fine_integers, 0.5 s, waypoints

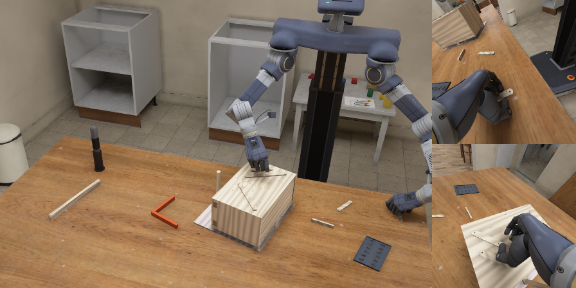R 555 -166 201, -20 26 -95, 90 43 -7, 12, tips 17 28 106, 17 66 108, 7 44 74, -10 40 66, -22 39 59. L 401 372 -4, -27 -4 -96, -12 99 0, 11, tips 17 -29 106, 18 -66 108, 6 -43 74, -10 -40 66, -21 -39 60. Base. Camera 2016 47 1230, -81 -23 -53, -28 96 2
55507,-16629,20083,-15256,-23769,-1599,1187,1731,2807,10620,1738,6589,10756,656,4399,7427,-989,4022,6613,-2159,3930,5919,40082,37150,-415,1735,-28633,286,1066,1727,-2877,10612,1773,-6566,10784,623,-4320,7430,-1000,-4021,6598,-2131,-3911,5959,0,0,0

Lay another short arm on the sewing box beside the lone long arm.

55519,-16619,20079,-15259,-23758,-1611,1227,1735,2798,10621,1716,6564,10752,655,4403,7441,-989,4030,6616,-2156,3942,5869,40068,37140,-476,1731,-28629,292,485,1737,-3191,10642,1774,-6055,10782,622,-4324,7443,-962,-4027,6625,-2071,-3914,5901,14,-15,-1
